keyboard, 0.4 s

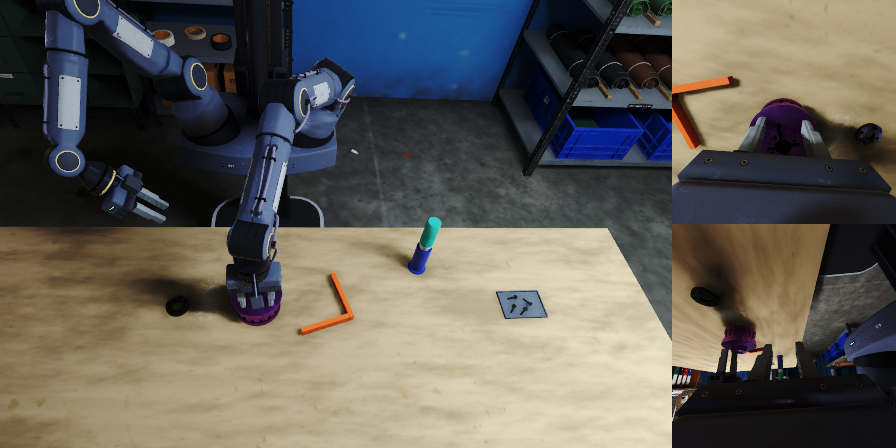R -347 832 694, 70 71 5, -6 0 100, 32. L -105 903 507, 0 100 0, -99 0 -12, 51. Base. Camera 987, 6 77 63, 100 -8 0

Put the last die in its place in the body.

L> a14 r1 w3 e21
